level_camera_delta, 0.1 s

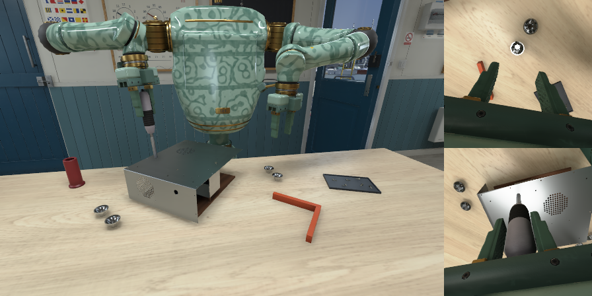R -227 111 614, 8 100 -4, 46 0 89, 36. L 188 189 644, -2 100 4, 81 0 58, 54. Base. Camera 364, 0 35 94, 100 1 0

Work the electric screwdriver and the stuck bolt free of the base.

R499500499500484500500 L500500500 B500500500
